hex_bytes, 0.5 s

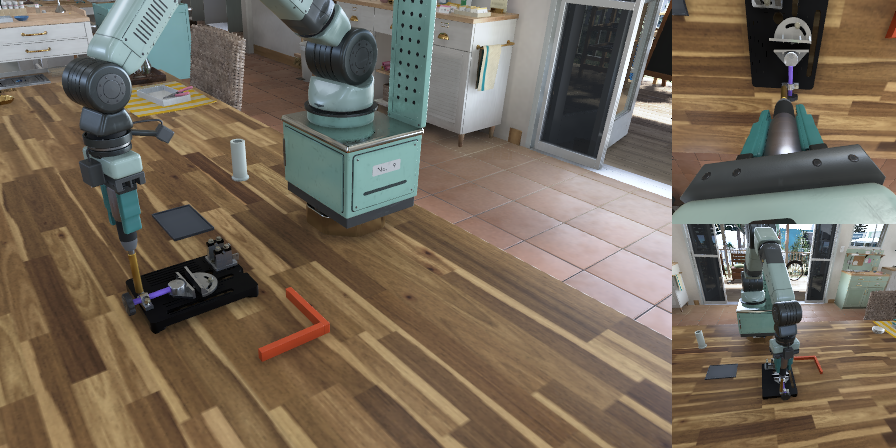R -346 424 795, 0 100 1, 74 1 -67, 34. Camera 613, 0 47 88, 100 -1 0

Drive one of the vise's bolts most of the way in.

8017F7807800800800FFF
